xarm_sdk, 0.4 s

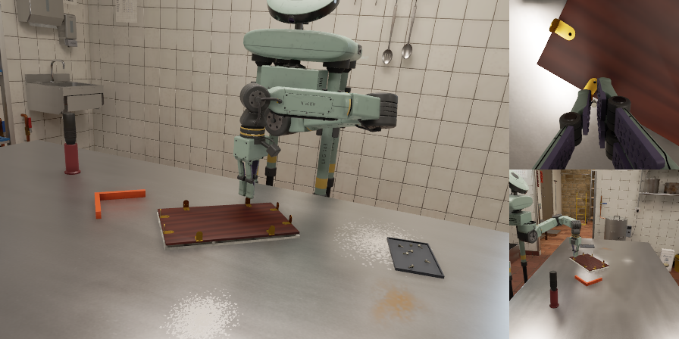R 598 19 60, -1 0 -100, 94 -33 -1, 6. Base. Camera 1493 331 403, -91 -30 -29, -34 94 8
arm.set_servo_cartesian([598.3, 18.7, 60.4, -179.2, 0.0, 70.6])
arm.set_gripper_position(42)
base.move(0.0, 0.0, 0.0)

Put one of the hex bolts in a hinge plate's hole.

arm.set_servo_cartesian([604.5, 30.5, 42.9, -179.9, -0.1, 70.6])
arm.set_gripper_position(0)
base.move(-0.1, 0.0, 0.0)
